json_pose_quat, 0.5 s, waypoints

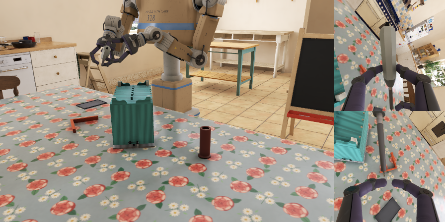R 451 -88 261, 55 13 -82, 66 -68 33, 9, tips 0 -13 130, 0 13 130. L 514 51 332, 87 -38 -32, 9 -52 85, 23, tips 0 21 145, 0 -19 146. Base. Camera 1268 1015 494, -72 -61 -33, -64 77 -1
{"right": {"position": [0.451, -0.088, 0.261], "rotation": [0.057, 0.868, 0.398, 0.293], "gripper": 0.009, "thumb": [0.000, -0.013, 0.130], "index": [0.000, 0.013, 0.130]}, "left": {"position": [0.514, 0.051, 0.332], "rotation": [0.402, 0.763, 0.283, 0.420], "gripper": 0.023, "thumb": [0.000, 0.021, 0.145], "index": [0.000, -0.019, 0.146]}, "base": [0.000, 0.000, 0.000]}

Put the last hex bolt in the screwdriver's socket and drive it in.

{"right": {"position": [0.498, -0.154, 0.308], "rotation": [-0.048, 0.932, 0.130, 0.336], "index": [0.000, 0.012, 0.130]}, "left": {"position": [0.514, 0.051, 0.333], "gripper": 0.008, "thumb": [0.000, -0.005, 0.134], "index": [0.000, 0.020, 0.124]}}
